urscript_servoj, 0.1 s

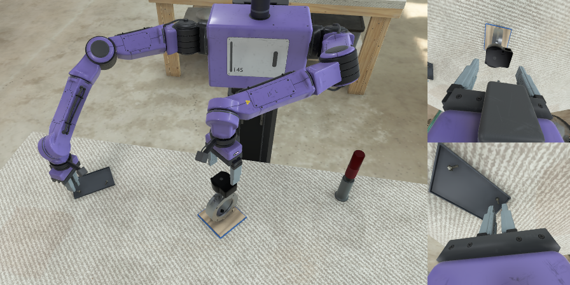R joints 102 68 38 62 -49 -66 105, 464 -622 39, -2 -5 -100, 98 -18 -1, 16. L joints 109 -1 72 68 -35 -98 -129, 519 -72 259, 0 0 -100, 67 74 0, 84. Torso joints 763. Camera 1136 -5 1008, -69 -10 -72, -12 99 -3
servoj([1.7730, 1.1802, 0.6547, 1.0837, -0.8553, -1.1535, 1.8245]) # right
rq_move(212) # right
servoj([1.9100, -0.0186, 1.2517, 1.1787, -0.6128, -1.7052, -2.2520]) # left
rq_move(26) # left
set_torso([0.763])

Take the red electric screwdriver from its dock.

servoj([1.7757, 1.1819, 0.6540, 1.0869, -0.8580, -1.1536, 1.8263]) # right
servoj([1.9602, 0.0520, 1.2075, 1.2918, -0.6023, -1.6489, -2.0893]) # left
